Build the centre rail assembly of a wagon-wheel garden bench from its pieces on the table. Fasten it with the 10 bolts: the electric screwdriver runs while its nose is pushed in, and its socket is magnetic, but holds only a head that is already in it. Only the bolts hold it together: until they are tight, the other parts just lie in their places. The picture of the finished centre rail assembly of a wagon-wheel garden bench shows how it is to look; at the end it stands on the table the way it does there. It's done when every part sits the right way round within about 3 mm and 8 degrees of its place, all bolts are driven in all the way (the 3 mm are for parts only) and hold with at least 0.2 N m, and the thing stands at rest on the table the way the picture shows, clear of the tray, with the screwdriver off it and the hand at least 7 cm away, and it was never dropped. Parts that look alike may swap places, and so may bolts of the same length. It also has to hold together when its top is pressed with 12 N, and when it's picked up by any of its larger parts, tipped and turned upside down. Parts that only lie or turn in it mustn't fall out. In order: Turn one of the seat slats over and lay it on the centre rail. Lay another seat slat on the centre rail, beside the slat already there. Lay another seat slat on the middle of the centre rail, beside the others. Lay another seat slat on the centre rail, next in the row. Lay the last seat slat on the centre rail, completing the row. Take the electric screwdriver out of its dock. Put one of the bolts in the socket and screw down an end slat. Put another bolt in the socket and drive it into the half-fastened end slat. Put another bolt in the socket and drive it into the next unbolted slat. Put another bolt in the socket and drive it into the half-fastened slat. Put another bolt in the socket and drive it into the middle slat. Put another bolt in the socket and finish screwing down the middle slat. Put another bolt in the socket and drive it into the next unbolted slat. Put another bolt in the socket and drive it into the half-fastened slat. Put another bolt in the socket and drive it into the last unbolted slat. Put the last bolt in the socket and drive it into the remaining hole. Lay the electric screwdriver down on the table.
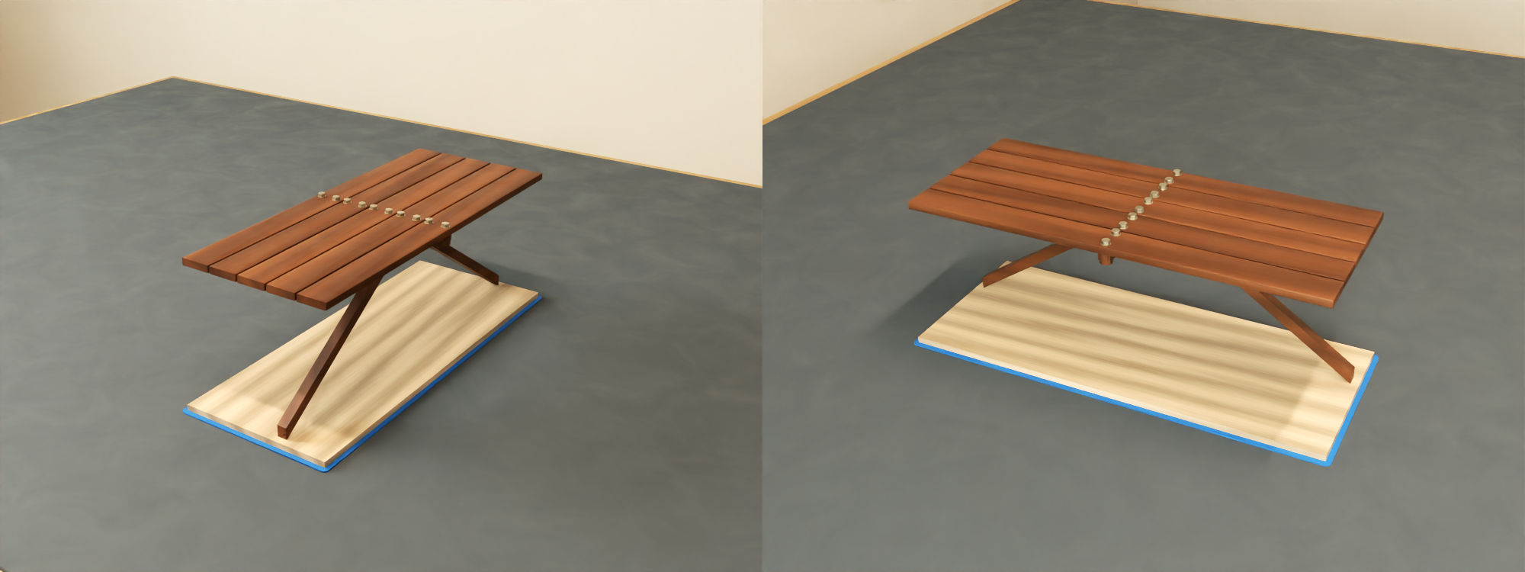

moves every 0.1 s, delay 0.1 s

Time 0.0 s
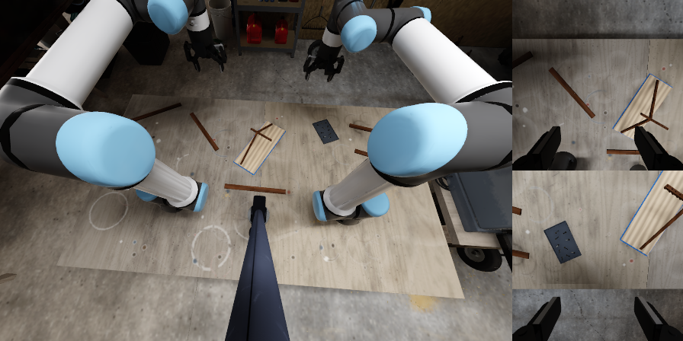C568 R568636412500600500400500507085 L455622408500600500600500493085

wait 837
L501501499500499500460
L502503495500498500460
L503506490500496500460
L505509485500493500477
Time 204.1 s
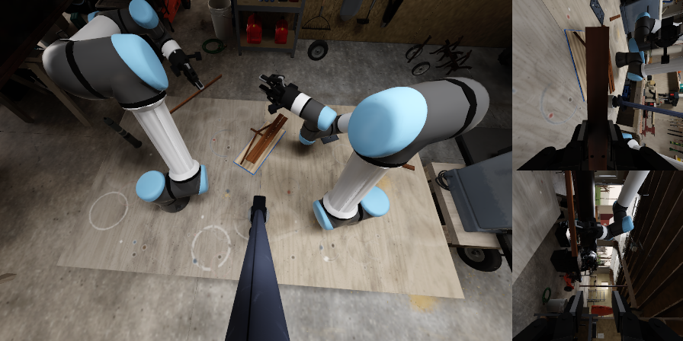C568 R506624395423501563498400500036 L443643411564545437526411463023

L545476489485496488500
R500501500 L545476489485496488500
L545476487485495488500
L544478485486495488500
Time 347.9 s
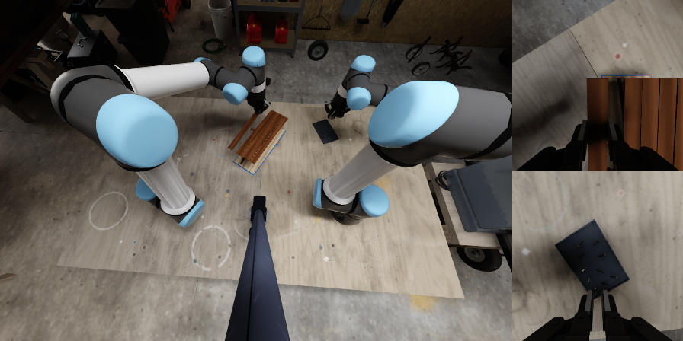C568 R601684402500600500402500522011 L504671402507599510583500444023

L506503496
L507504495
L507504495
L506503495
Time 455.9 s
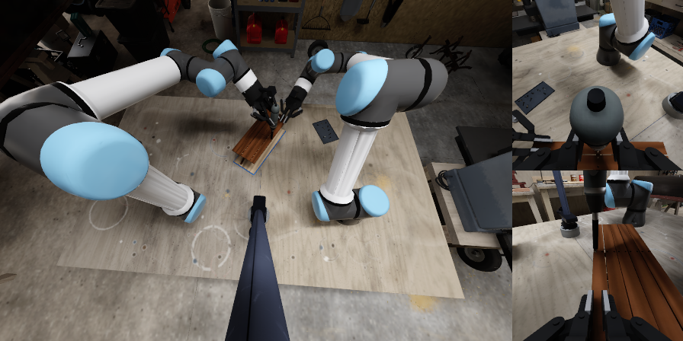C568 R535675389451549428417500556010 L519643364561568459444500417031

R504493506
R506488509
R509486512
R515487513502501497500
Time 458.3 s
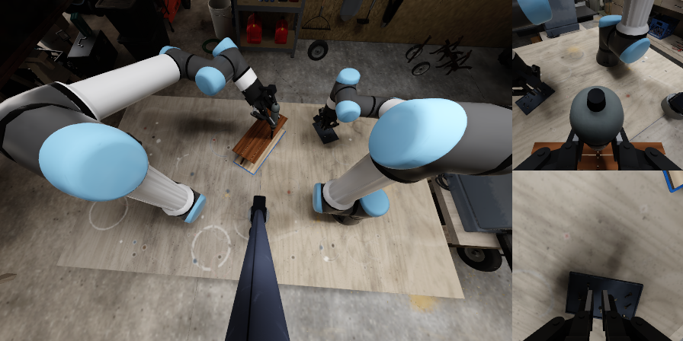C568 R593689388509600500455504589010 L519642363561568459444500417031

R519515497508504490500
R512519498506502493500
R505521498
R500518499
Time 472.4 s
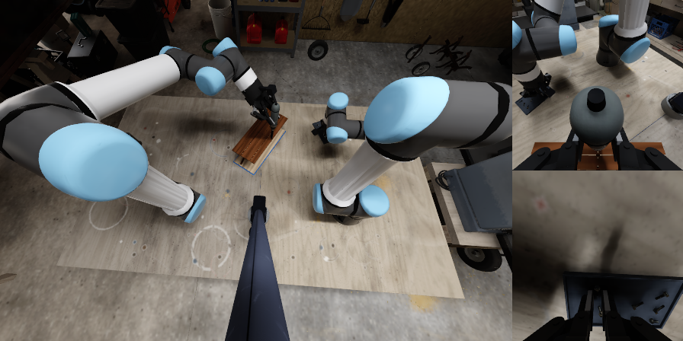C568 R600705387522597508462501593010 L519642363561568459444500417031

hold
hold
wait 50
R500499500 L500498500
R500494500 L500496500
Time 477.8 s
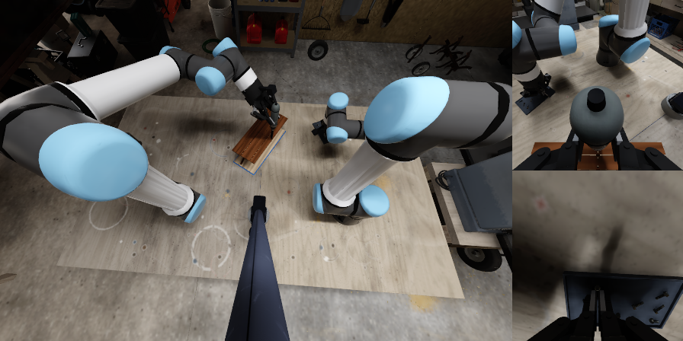C568 R600705387522597508462501593002 L519642363561568459444500417031

R500488501 L504494502500498500500
R499482501 L511493506500495500500
R499477501 L519493511500492500500
R500471500 L526492515500489500500
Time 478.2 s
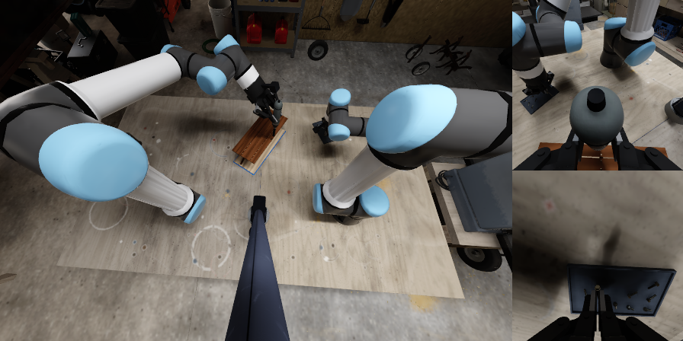C568 R600698387522597509462500592002 L523639366563569463449500414031

R499466500498500503500 L533491518501486499500
R495464502495500512500 L537489521501484499500
R491465505491501521500 L541487523500482499500
R488474507488501528500 L544485524500480499500
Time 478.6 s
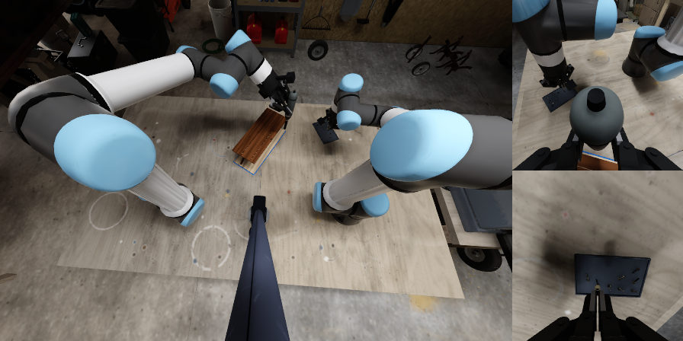C568 R598685388511599505462500592002 L537635373568569476467500406031

R486483508486500533500 L544486524501480499500
R485487508486500535500 L544487524501481499500
R485488509486501535500 L541489522501482498500
R485487509486501535500 L538491520501484498500
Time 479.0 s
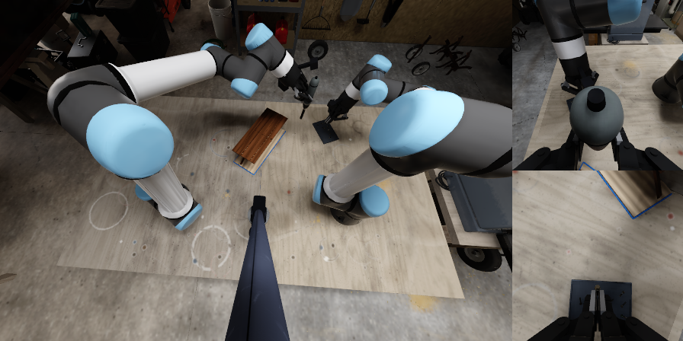C568 R592677391466593487462500593002 L556630384572569495493500400031

R485487509485501536500 L533496517501488499500
R486487509486501534500 L524504512501493499500
R486489508487501532500 L518510508
R484493506489501528500 L512509505
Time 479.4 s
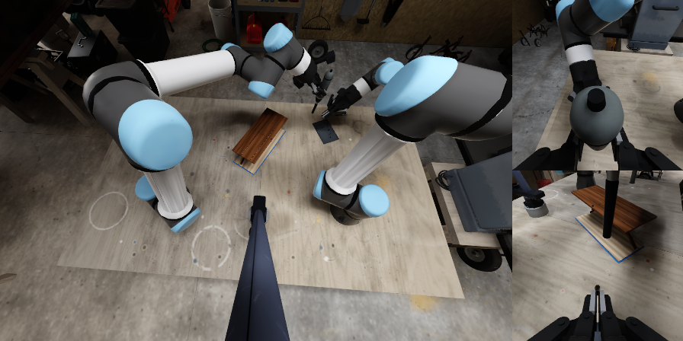C568 R585670395424558471464500593002 L570631390573569506508500400031

R482498502492500522500 L507505503
R482504497496500512500 L503501502
R483507494498500504500
R486507495
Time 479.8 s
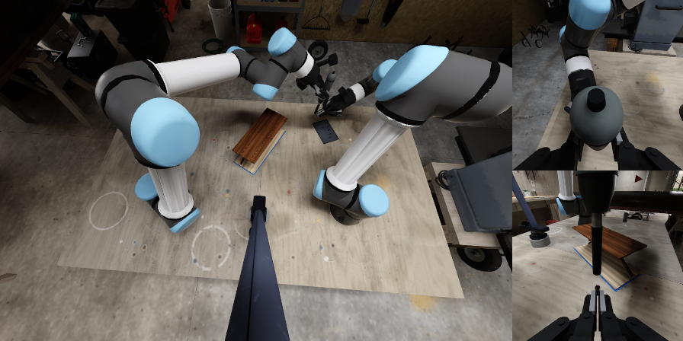C568 R577671394414539467464500593002 L572632391573568507508501400031

R491504497
hold
hold
hold
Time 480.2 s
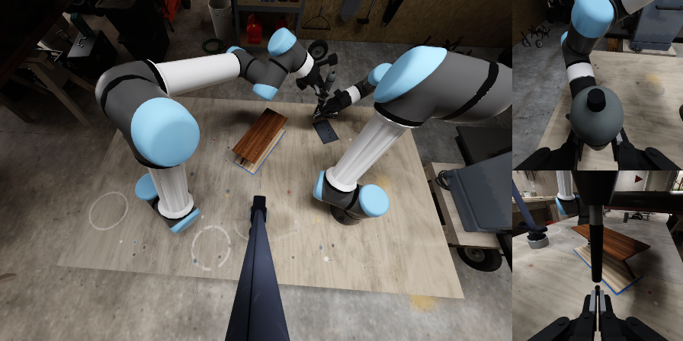C568 R575672393414539467464500593002 L572632391573568507508501400031

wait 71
L499501500
L499505500
L499507500
L500507500
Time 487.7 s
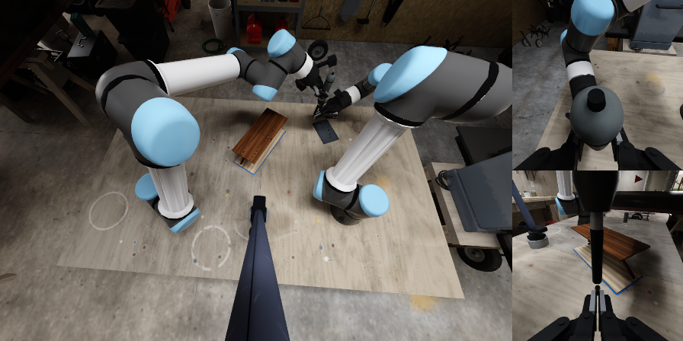C568 R575672393414539467464500593002 L572634391573568507508501400031

L500505500
L500504500
L500502500
L500502500
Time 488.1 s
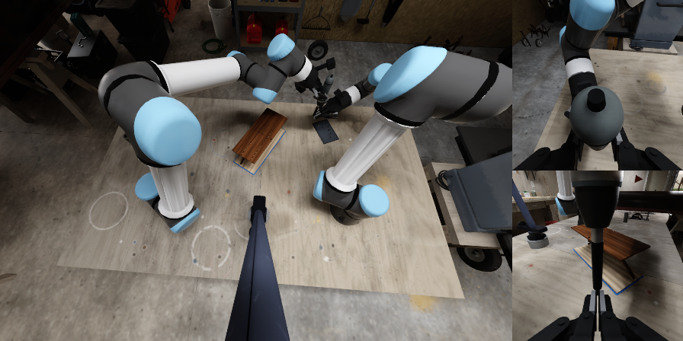C568 R575672393414540467464500593002 L572636391573568507508501400031

R500500500500498500500
R500500500500495500500
R500500500500498500500
R500499499500507500500
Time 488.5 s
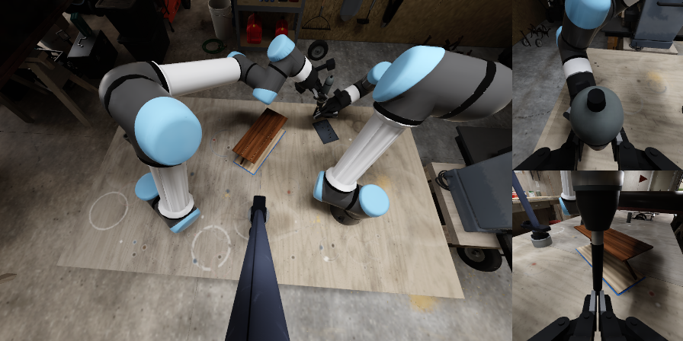C568 R575672393415540464461500592002 L572637391573568507508501400031

R500499499500508500500
R500499500500501500500
R500500501500496500500
L500500500
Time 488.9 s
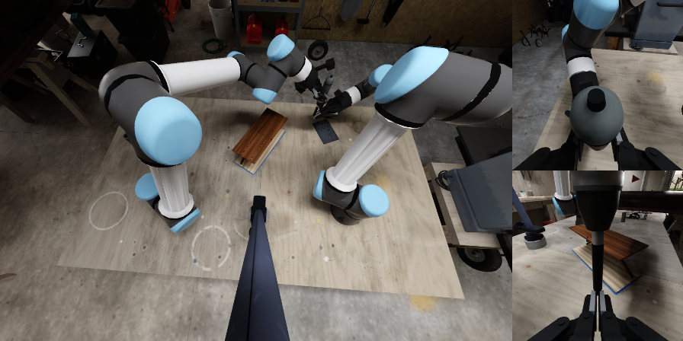C568 R575672393414540467464500593002 L572636391573568507508501400031

hold
R500500500 L500500500
hold
hold
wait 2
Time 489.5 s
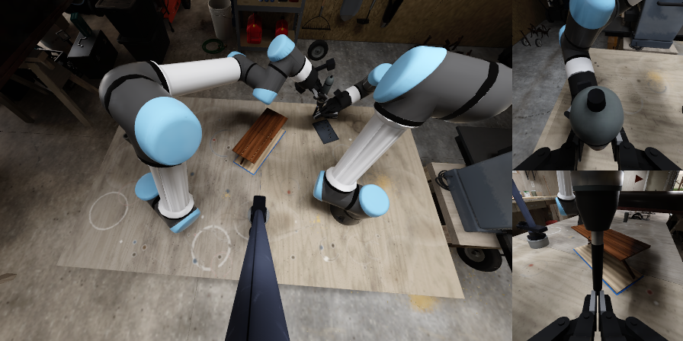C568 R575672393414540467464500593002 L572637391573568507508501400031

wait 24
R500500500500500500514
R500500500500500500504
hold
hold
hold
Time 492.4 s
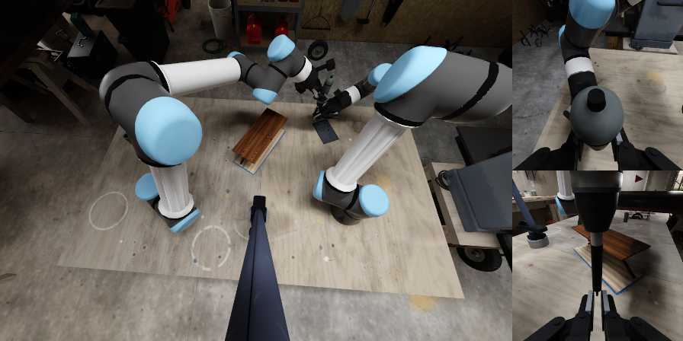C568 R575672393414540467464500593010 L572637391573568507508501400031

R502499501 L499496500
R506498502 L499492500
R511496504 L495491498500502500500
R515494506 L488494494500504500500
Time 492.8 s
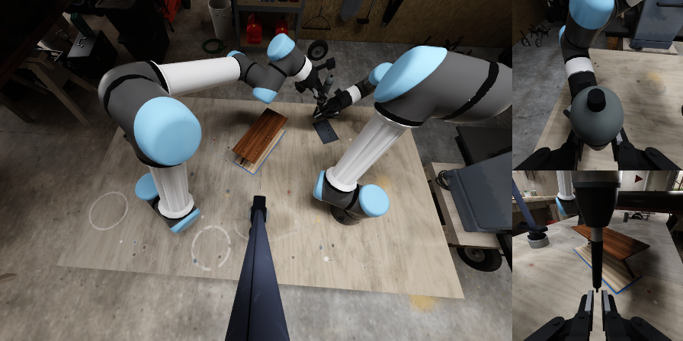C568 R577672394414540467464500593010 L571635391573568506508501400031

R511490509500497500500 L480495490500507500500
R503487512501493499500 L474497487500509500500
R488485514501488498500 L468498486500512500500
R473485514502484498500 L462499484500514500500
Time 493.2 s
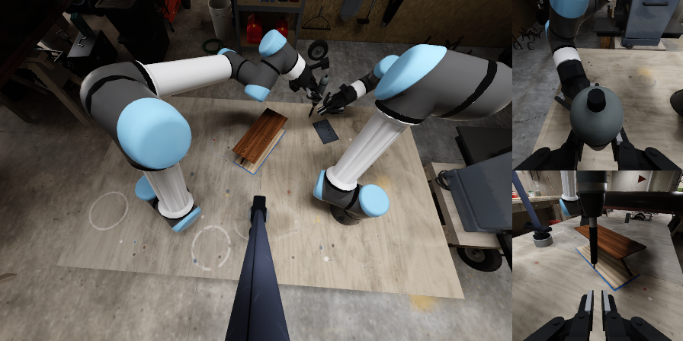C568 R580668397416540464460499592010 L564633387573568500499501400031

R463485514502481498500 L458500483499515501500
R461486514502480497500 L456501481499516501500
R461487514502480497500 L455500480499517501500
R461488514502481498500 L454499479499517501500
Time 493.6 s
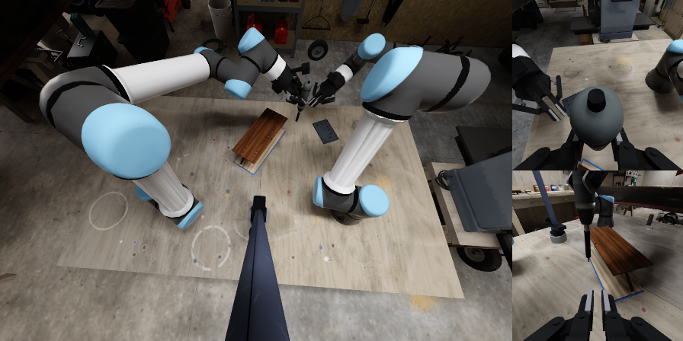C568 R565660404433546442434499575010 L544634379571568483475501403031

R465491511501484498500 L456499479499517501500
R469493508501486499500 L460500481500516501500
R476499502500490500500 L463501483500515501500
R484507494500496500500 L467502485499513501500
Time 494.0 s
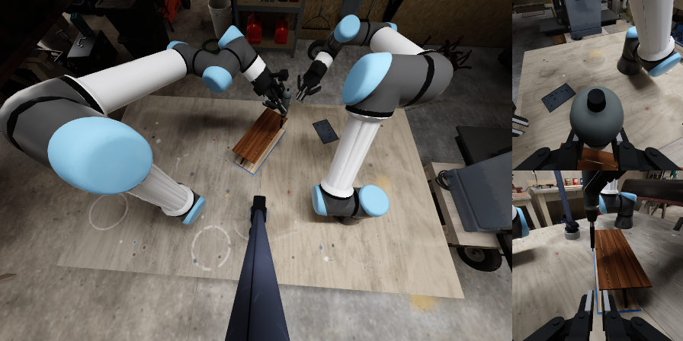C568 R551657409448550430420500559010 L527634371567568469456502410031

R491510491 L476507489499509501500
R494507491 L486512494499506501500
R498504495 L494514498
R499501498500500500500 L498510499
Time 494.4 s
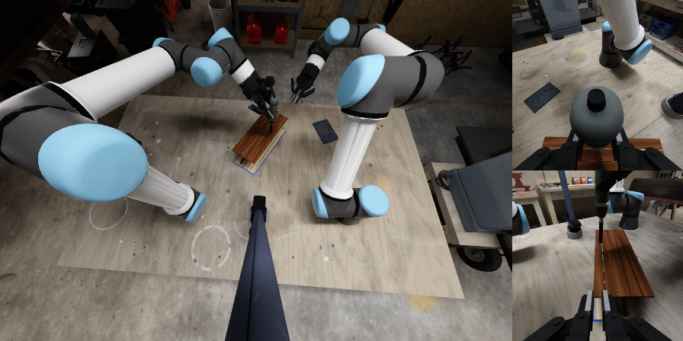C568 R546660406451550428417500556010 L517637367561568460445501417031

L500505500
hold
hold
L500499500
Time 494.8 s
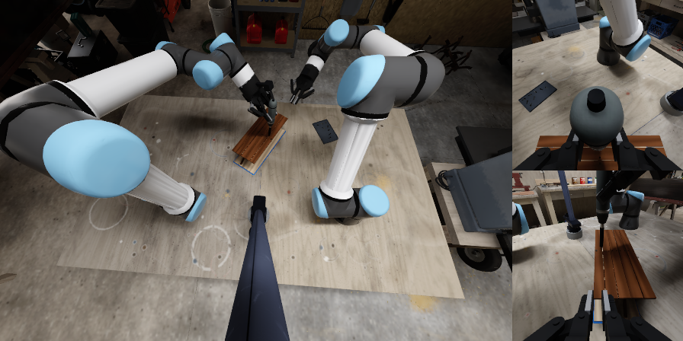C568 R546660405451550428417500556010 L516640367561568459444500417031

hold
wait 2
L500499500
hold
hold
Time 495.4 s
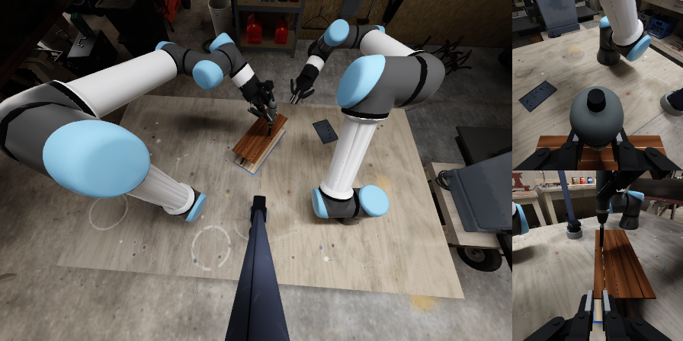C568 R546660405451550428417500556010 L516640367561568459444500417031

hold
hold
hold
hold
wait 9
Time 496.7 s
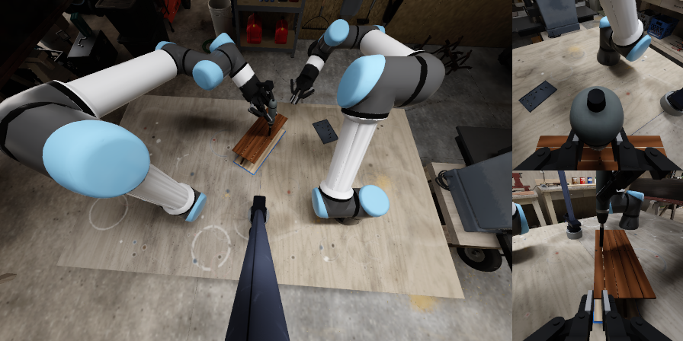C568 R546660405451550428417500556010 L516640367561568459444500417031

hold
hold
hold
hold
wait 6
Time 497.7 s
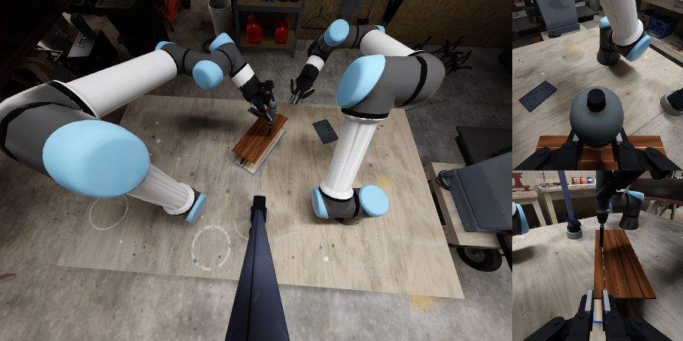C568 R546660405451550428417500556010 L516640367561568459444500417031

hold
hold
hold
hold
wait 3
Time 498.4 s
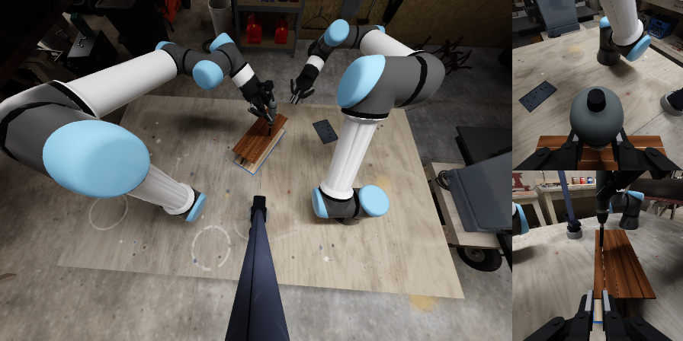C568 R546660405451550428417500556010 L516640367561568459444500417031

hold
hold
hold
hold
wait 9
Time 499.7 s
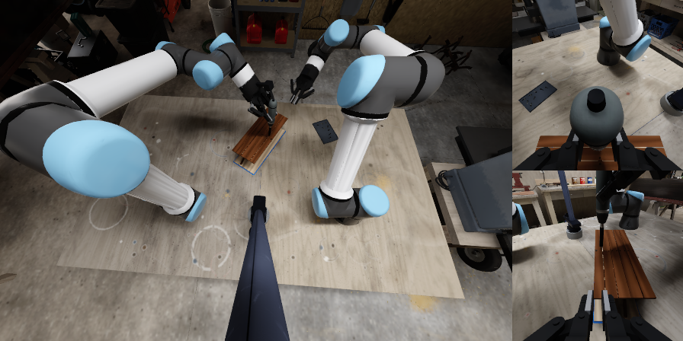C568 R546660405451550428417500556010 L516640367561568459444500417031

hold
hold
hold
hold
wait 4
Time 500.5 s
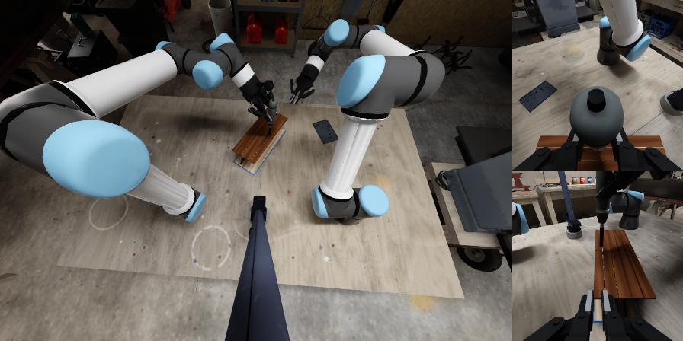C568 R546660405451550428417500556010 L516640367561568459444500417031

hold
hold
R499502499 L499500499
R497504496 L498502497
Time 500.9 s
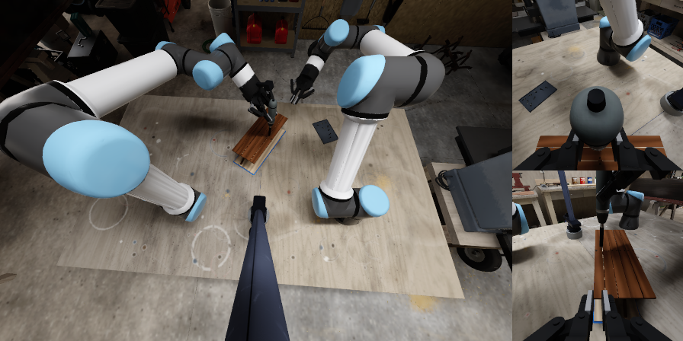C568 R546660405451550428417500556010 L516640366561568459444500417031

R495507491 L498504497
R492510487 L499504498
R488513483 L500503500
R486515480 L500502500
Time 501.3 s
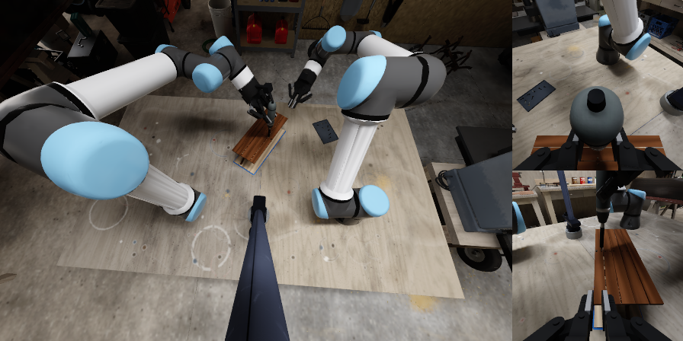C568 R543664401451549428417500556010 L516642365561568459444500417031

R486516479 L500501500
R487515481 L500501500
R489513484 L500501500
R492512488
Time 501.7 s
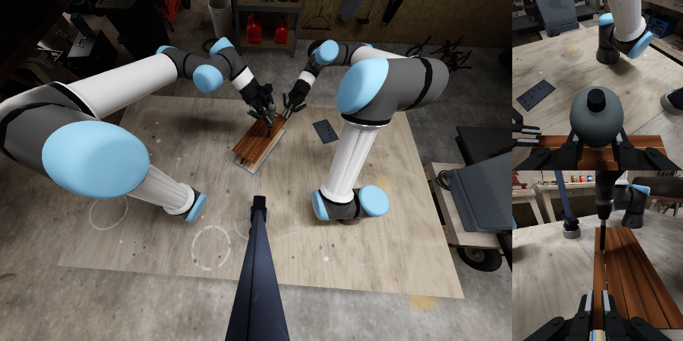C568 R537671392451549428417500556010 L516643366561568459444500417031

R495510492
R497507495
R498505498
R499504499
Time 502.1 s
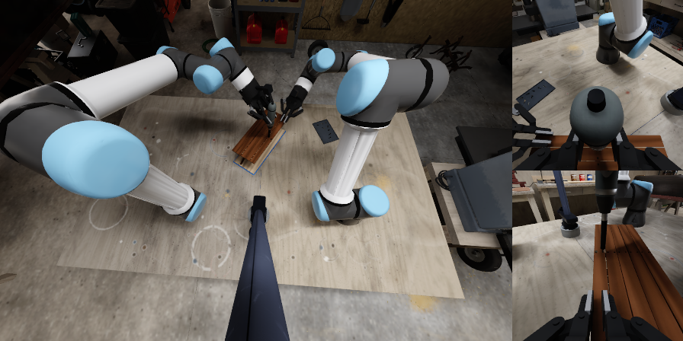C568 R535675389451549428417500556010 L516643365561568459444500417031

R500503500
hold
hold
hold
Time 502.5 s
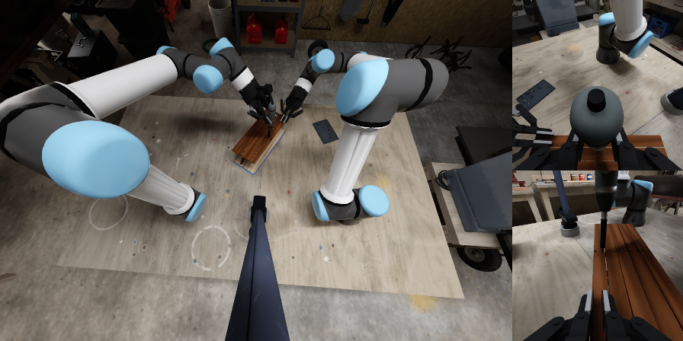C568 R535675389451549428417500556010 L516643366561568459444500417031

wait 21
L500500500
L500502500
L500503500
L500504500
L500504500
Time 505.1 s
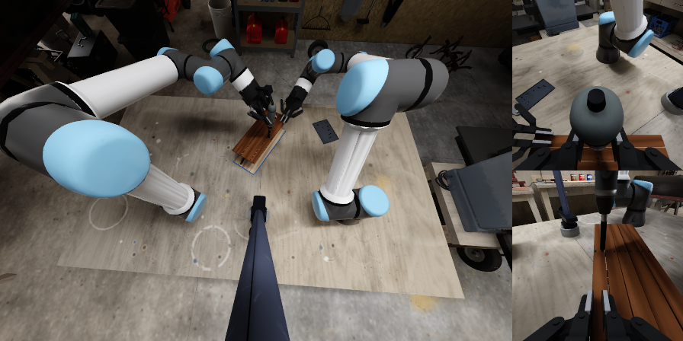C568 R535675389451549428417500556010 L516644366561568459444500417031

L500504500
L500504500
hold
hold
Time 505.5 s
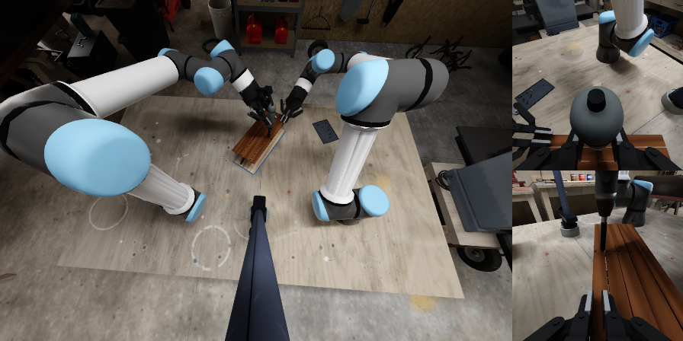C568 R535675389451549428417500556010 L516645366560568459444500417031

L500503500
hold
hold
L500503499
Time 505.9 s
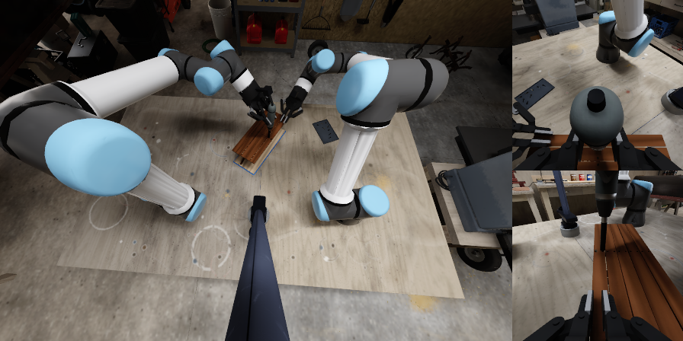C568 R535675389451549428417500556010 L516645366561568459444500417031

hold
L500503500
L500504500
hold
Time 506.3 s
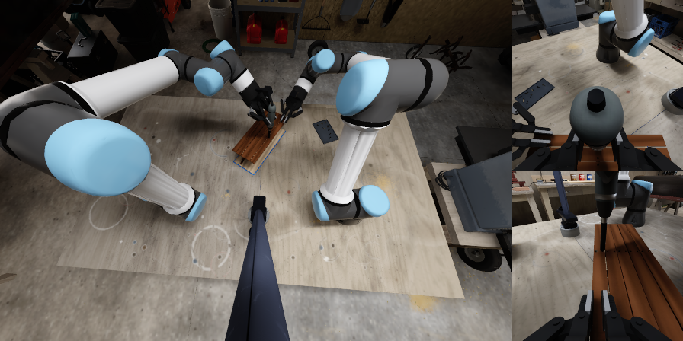C568 R535675389451549428417500556010 L516645366561568459444500417031

hold
hold
hold
hold
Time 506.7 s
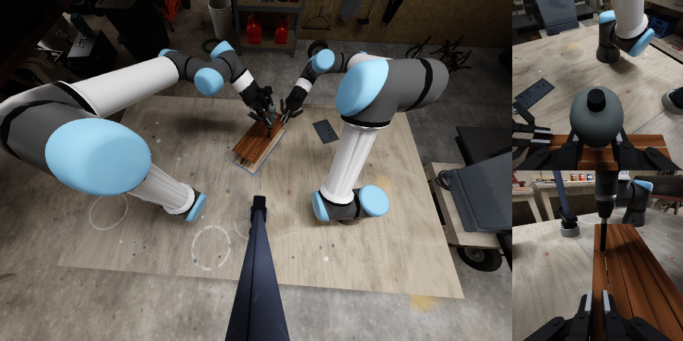C568 R535675389451549428417500556010 L516645366561568459444500417031

hold
L500504500
hold
hold
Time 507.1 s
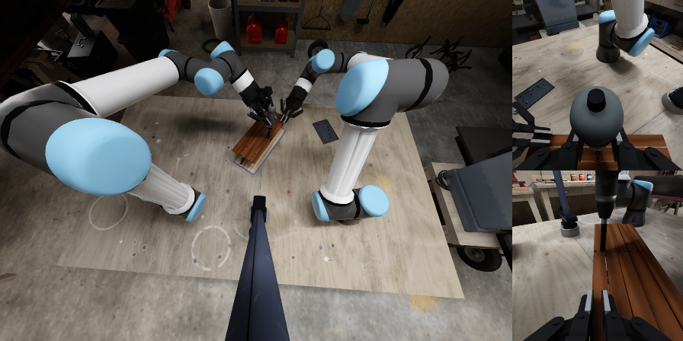C568 R535675389451549428417500556010 L516646366561568459444500417031

hold
hold
L500503499
hold
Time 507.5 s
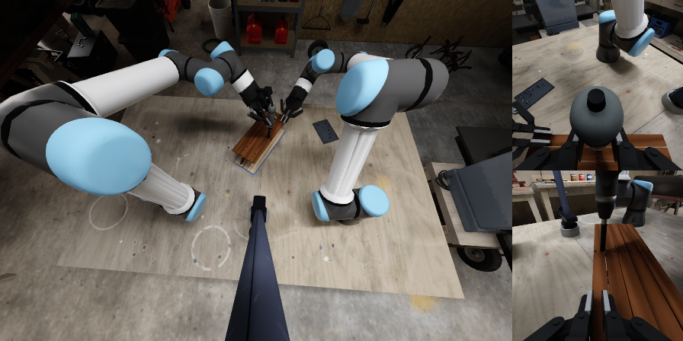C568 R535675389451549428417500556010 L516646366561568459444500417031

hold
L500504500
hold
L500503500
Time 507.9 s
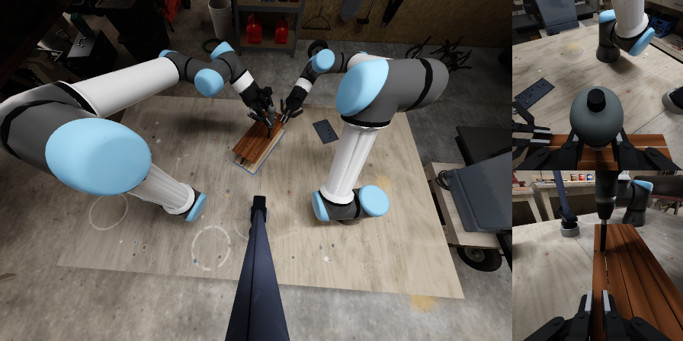C568 R535675389451549428417500556010 L516646366561568459444500417031

hold
hold
hold
L500504499
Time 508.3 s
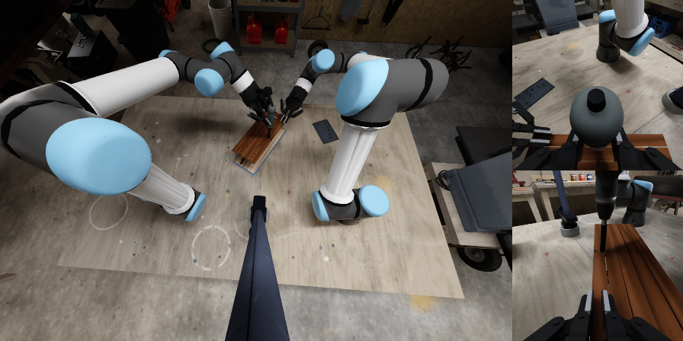C568 R535675389451549428417500556010 L516646366561568459444500417031

hold
hold
L500503500
hold
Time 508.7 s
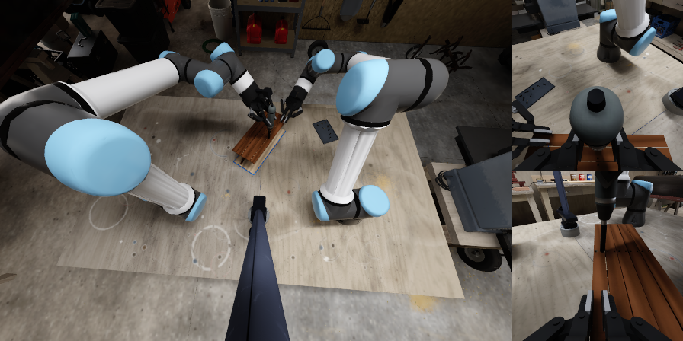C568 R535675389451549428417500556010 L516646366561568460444500417031

hold
hold
hold
L500504500
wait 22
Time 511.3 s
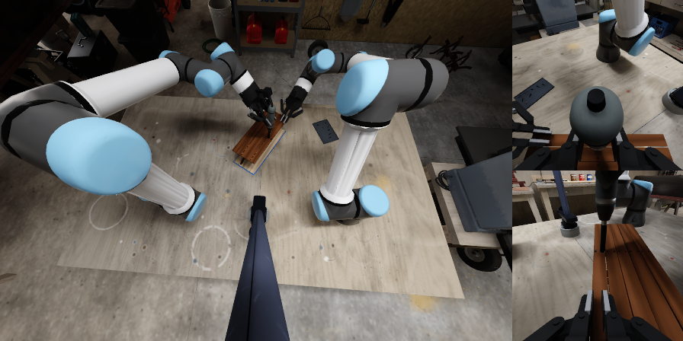C568 R535675389451549428417500556010 L516646366561568459444500417031

hold
hold
hold
hold
